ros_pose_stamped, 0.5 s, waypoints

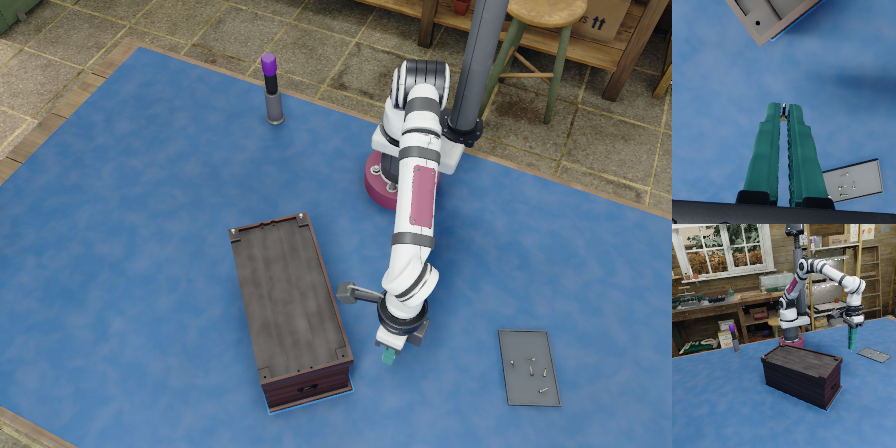R 472 147 175, 2 -2 -100, -100 1 -2, 6. Camera 835 221 1068, -51 -24 -82, -42 91 0
pose: {position: {x: 0.4717, y: 0.1474, z: 0.1752}, orientation: {x: 0.702, y: -0.712, z: 0.014, w: 0.003}}
gripper: {position: 0.0061}

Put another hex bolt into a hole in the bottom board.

pose: {position: {x: 0.5244, y: 0.0503, z: 0.2005}, orientation: {x: 0.544, y: -0.822, z: -0.081, w: -0.149}}
gripper: {position: 0.0001}
